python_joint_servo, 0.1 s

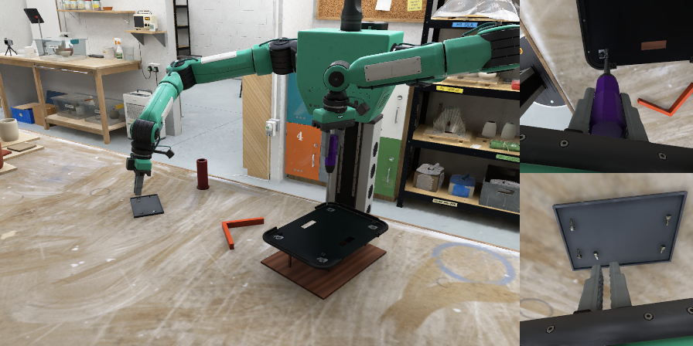R joints 70 61 -90 83 -109 64 -120, 637 -498 52, 17 -11 -98, 55 83 0, 9. L joints 108 37 -108 118 -79 75 136, 486 119 263, -2 -4 -100, 87 -50 0, 29. Torso joints 655. Base. Camera 1539 509 650, -80 -47 -38, -51 86 1
right.servo_j([1.217, 1.066, -1.575, 1.440, -1.895, 1.125, -2.087])
right.gripper.move(0.009)
left.servo_j([1.884, 0.648, -1.889, 2.051, -1.372, 1.315, 2.380])
left.gripper.move(0.029)
torso.move(0.655)
base.move(0.000, 0.000, 0.000)

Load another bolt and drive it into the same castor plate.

right.servo_j([1.200, 1.083, -1.582, 1.441, -1.941, 1.071, -2.108])
right.gripper.move(0.010)
left.servo_j([1.885, 0.647, -1.889, 2.050, -1.371, 1.317, 2.380])
left.gripper.move(0.000)
